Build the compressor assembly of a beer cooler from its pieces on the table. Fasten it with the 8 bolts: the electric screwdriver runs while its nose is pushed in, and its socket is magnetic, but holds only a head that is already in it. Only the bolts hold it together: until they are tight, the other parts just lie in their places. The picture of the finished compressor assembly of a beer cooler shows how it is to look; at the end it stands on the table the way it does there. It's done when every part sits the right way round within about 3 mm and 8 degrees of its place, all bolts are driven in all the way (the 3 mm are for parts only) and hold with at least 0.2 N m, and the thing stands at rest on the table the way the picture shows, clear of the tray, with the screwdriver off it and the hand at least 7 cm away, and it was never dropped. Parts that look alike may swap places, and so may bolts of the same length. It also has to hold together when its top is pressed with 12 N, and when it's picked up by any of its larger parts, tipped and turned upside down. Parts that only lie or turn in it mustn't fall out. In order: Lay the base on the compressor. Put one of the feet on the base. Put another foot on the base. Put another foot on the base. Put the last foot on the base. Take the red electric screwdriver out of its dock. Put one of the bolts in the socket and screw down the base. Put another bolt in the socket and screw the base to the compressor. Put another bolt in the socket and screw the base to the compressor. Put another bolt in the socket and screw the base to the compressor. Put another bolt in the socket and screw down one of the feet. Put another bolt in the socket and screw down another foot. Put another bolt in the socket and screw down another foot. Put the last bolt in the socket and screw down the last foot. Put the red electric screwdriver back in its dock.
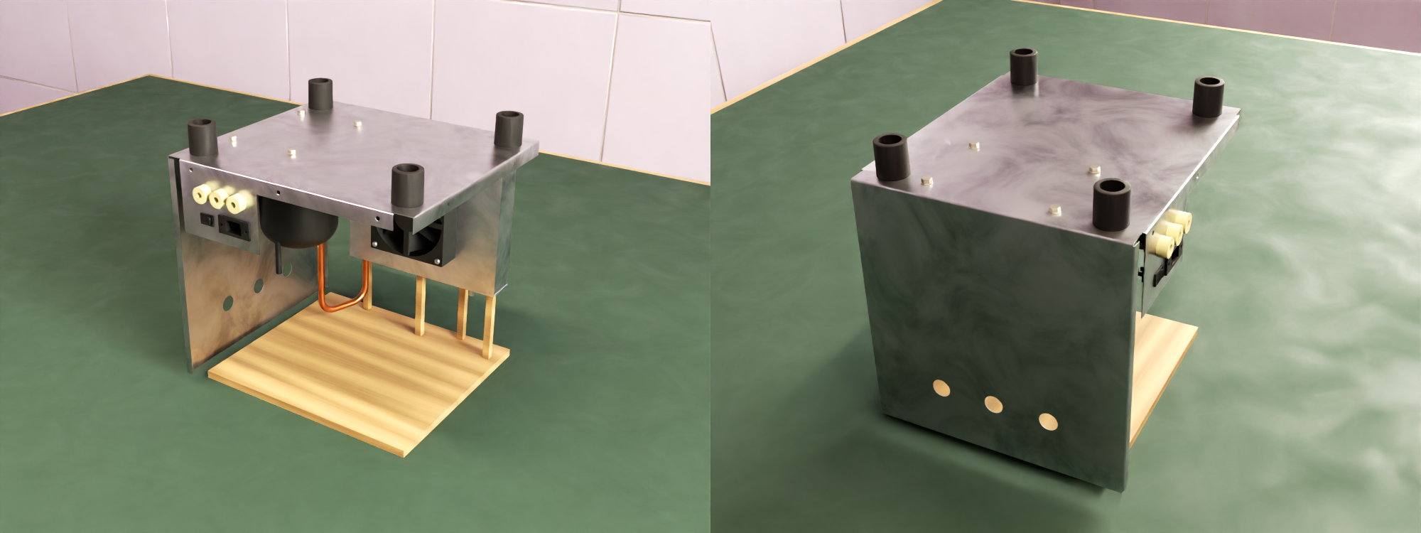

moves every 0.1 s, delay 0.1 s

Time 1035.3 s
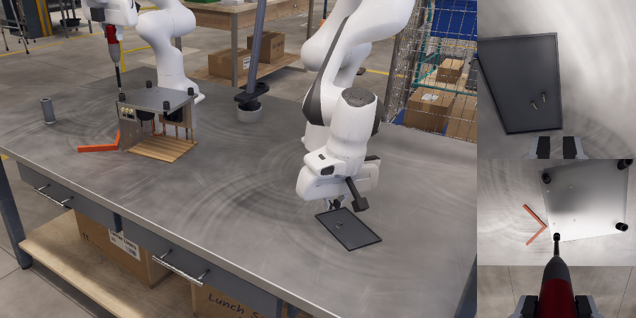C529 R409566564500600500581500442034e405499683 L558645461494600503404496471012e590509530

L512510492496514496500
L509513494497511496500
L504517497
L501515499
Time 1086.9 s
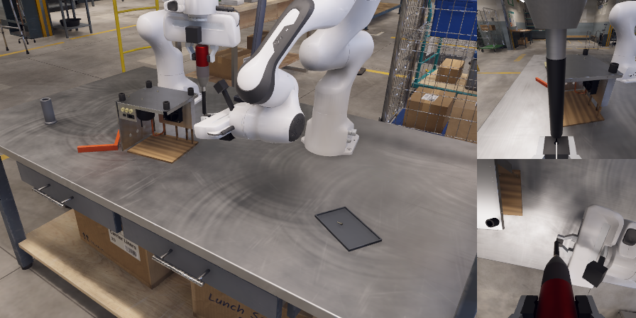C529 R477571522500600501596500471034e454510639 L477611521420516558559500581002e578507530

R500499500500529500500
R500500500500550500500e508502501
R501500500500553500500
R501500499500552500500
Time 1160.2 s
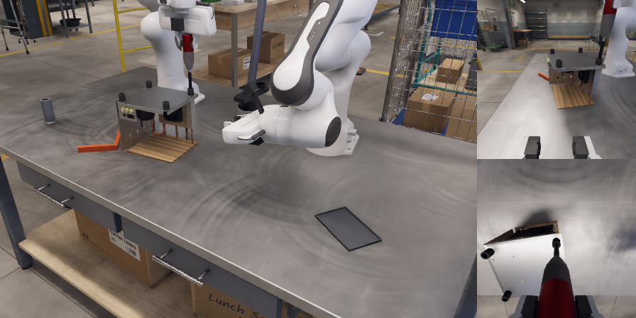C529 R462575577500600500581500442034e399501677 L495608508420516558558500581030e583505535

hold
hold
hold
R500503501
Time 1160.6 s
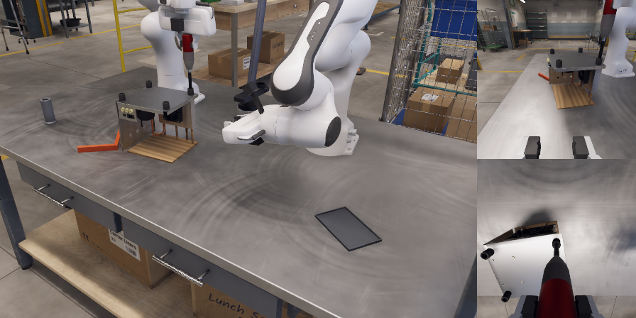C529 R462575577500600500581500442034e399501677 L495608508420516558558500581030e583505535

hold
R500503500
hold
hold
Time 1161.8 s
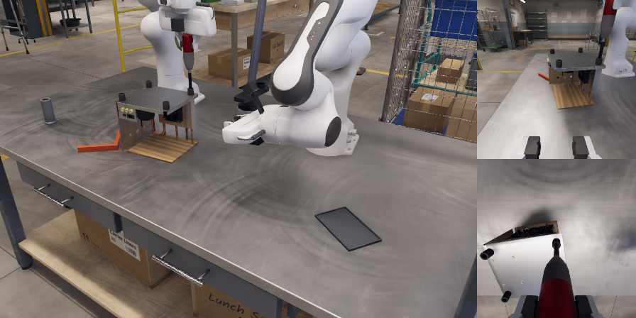C529 R462576577500600500581500442034e399501677 L495608508420516558558500581030e583505535

R500504500
hold
hold
hold
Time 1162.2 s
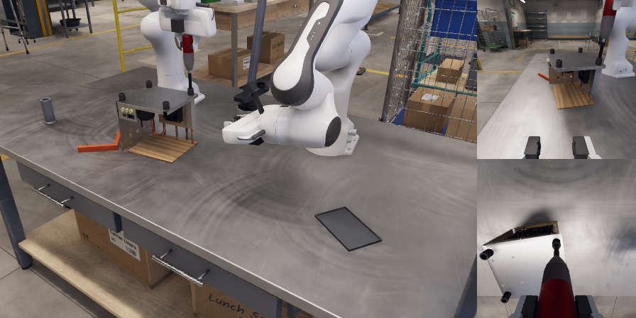C529 R462576577500600500581500442034e399501677 L495608508420516558558500581030e583505535

hold
hold
R499503500
hold
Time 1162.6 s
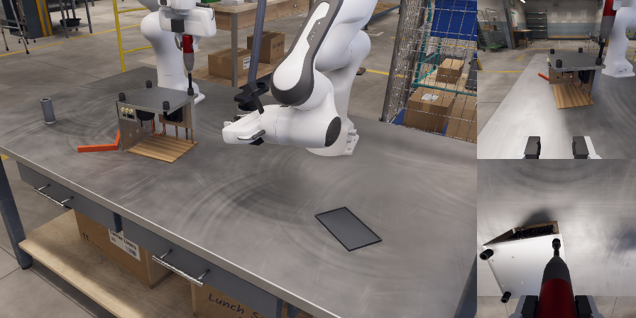C529 R462576577500600500581500442034e399501677 L495608508420516558558500581030e583505535

hold
hold
hold
hold
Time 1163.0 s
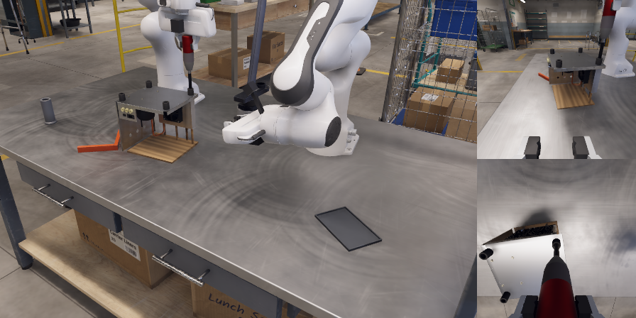C529 R462576577500600500582500442034e399501677 L495608508420516558558500581030e583505535

hold
hold
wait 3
R500500500
R501498500
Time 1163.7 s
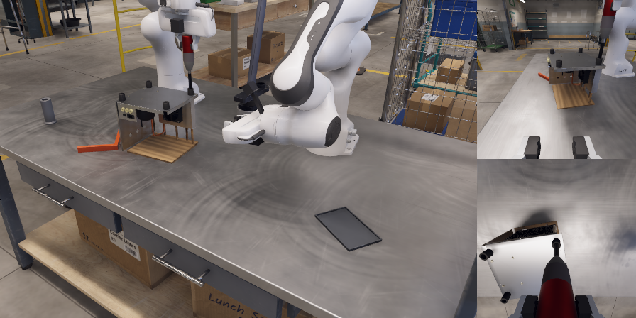C529 R462576577500600500581500442034e399501677 L495608508420516558558500581030e583505535

hold
R500500500
hold
hold
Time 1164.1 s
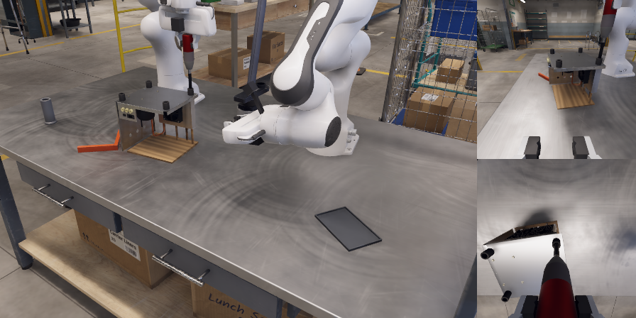C529 R462575577500600500581500442034e399501677 L495608508420516558558500581030e583505535

hold
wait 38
R500498500
R500494500
R500487500
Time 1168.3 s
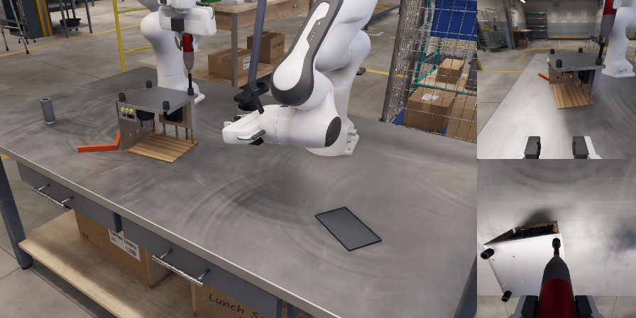C529 R462575577500600500581500442034e399501677 L495608508420516558558500581030e583505535

R500479500e495502501
R500476500
R500477500
R496481499
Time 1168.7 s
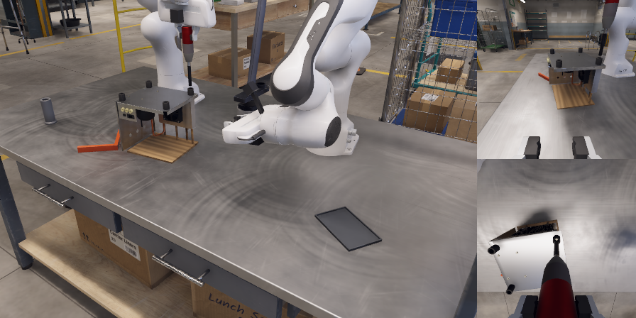C529 R462568577500600500581500442034e398502678 L495608508420516558558500581030e583505535

R487487494
R475492489e493503502
R461494486
R453494486499500500500
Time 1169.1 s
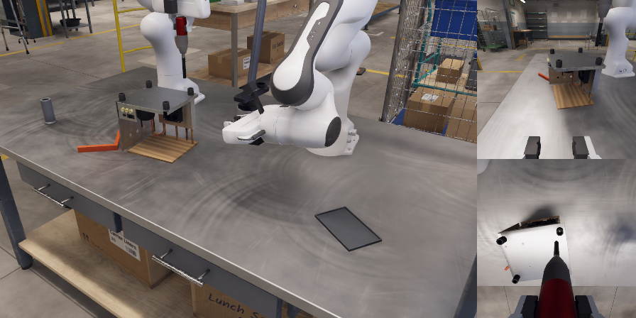C529 R456562575500600500581501442034e397502679 L495608508420516558558500581030e583505535

R450494487499500501500e489505508
R450494489
R449494491499500501500
R448495494e490506509
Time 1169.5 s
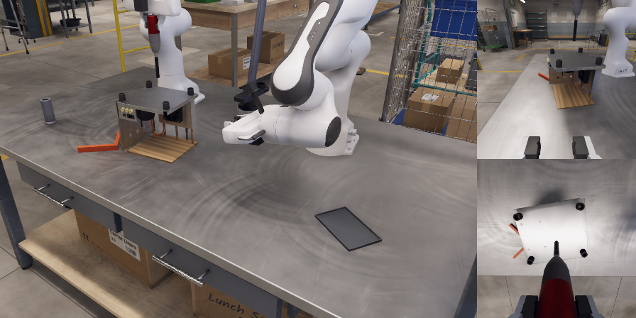C529 R435560570500600500581500442034e392504682 L495608508420516558558500581030e583505535

R447497497
R448499500500500501500e490507510
R448500504
R447501506e490508513
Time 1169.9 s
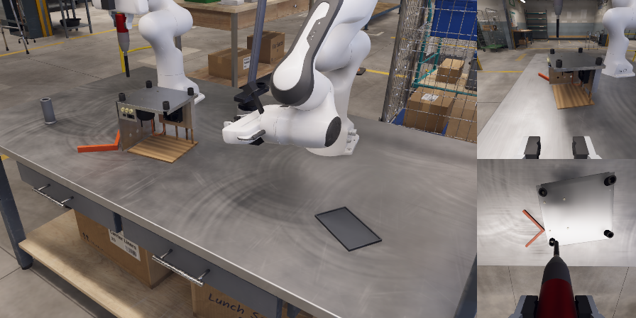C529 R413559569499600499582500442034e388507686 L495608508420516558558500581030e583505535

R448502507500501501500
R449503509e492508512
R451505512
R451506514500500501500e492509514
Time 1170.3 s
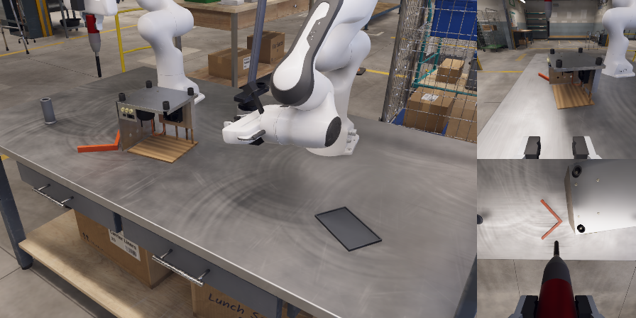C529 R390560572498600499581501442034e384510692 L495608508420516558558500581030e583505535

R453508516
R453509518501500500500e493509515
R454509521
R455510524e495511518
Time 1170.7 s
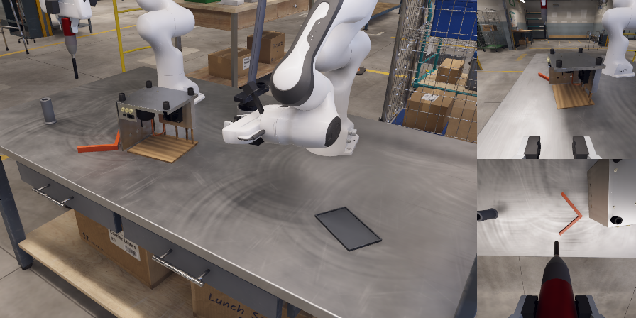C529 R369564579498600500582502442034e381514698 L495608508420516558558500581030e583505535

R457511527
R458512528e497511520
R459514529
R460516531501501500500e498512519
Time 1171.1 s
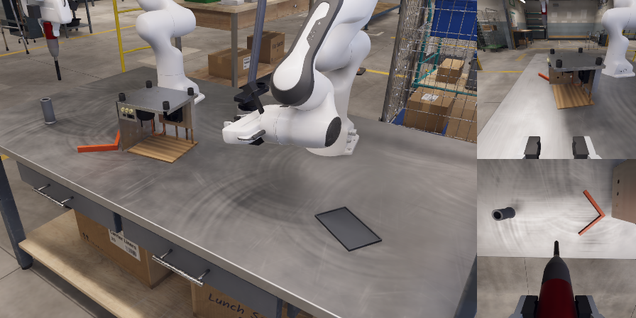C529 R351569591498600500582502443034e380519707 L495608508420516558558500581030e583505535

R463516533
R466516534
R468517535500500499500e503513522
R470518537
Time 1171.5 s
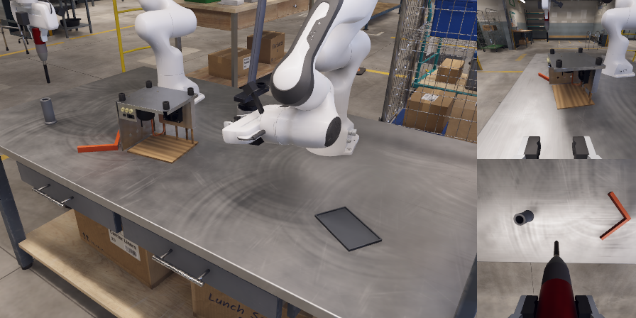C529 R334576605498600501581502442034e380523715 L495608508420516558558500581030e583505535

R472518539e505514523
R474518538
R476519535
R482520526
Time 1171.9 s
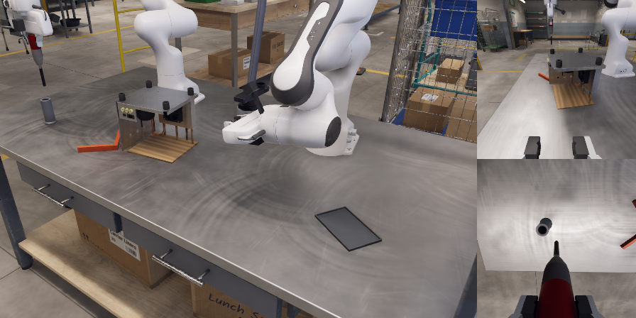C529 R322584621499600501582501442034e382529725 L495608508420516558558500581030e583505535

R490521514e499510508
R497517504500500500500
R500509499
R500501499
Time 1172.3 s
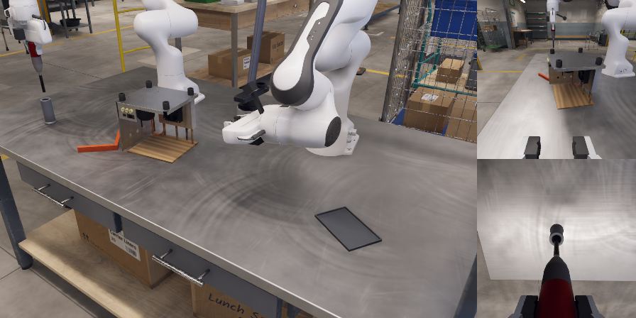C529 R317593629500600501581501442034e382533729 L495608508420516558558500581030e583505535

hold
hold
hold
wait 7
R500502500
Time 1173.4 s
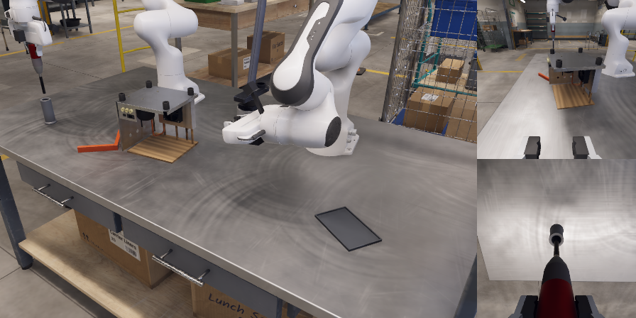C529 R317594629499600501581501442034e382533728 L495608508420516558558500581030e583505535

R500509500
R500516500
R499520500
R499520500
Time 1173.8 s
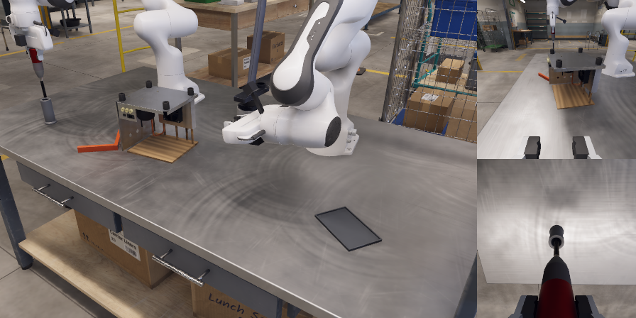C529 R317599629500600501581501442034e382534728 L495608508420516558558500581030e583505535

R500520500e495507502
R500521500
R500524501
R500525500
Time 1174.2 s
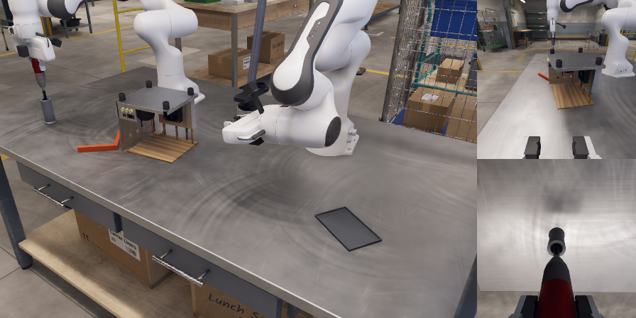C529 R317608629500600501581501442034e380536728 L495608508420516558558500581030e583505535

R500523500
R500519500e494508500
R500514500
R500510499
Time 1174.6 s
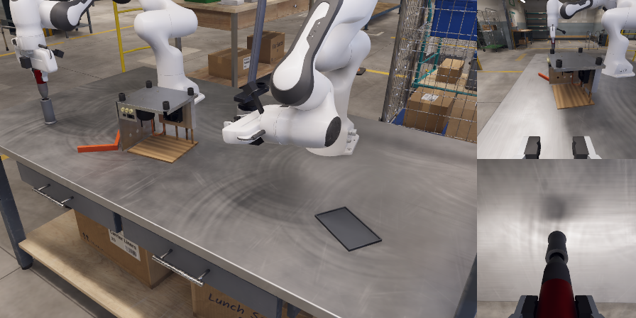C529 R317618629500600501581501442034e377539728 L495608508420516558558500581030e583505535

R500506500
R500504500
R500503500
hold
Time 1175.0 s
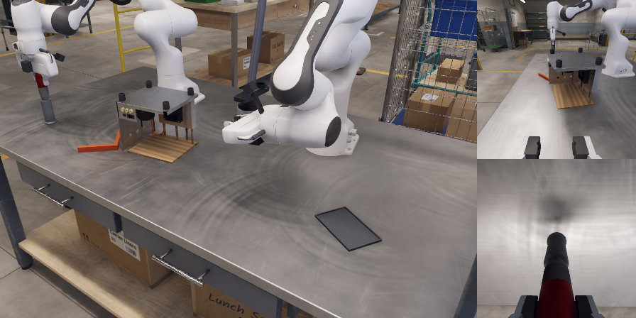C529 R317621629499600501582501442034e376540728 L495608508420516558558500581030e583505535

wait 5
R501500500500500500526
hold
hold
R500500501500500499500
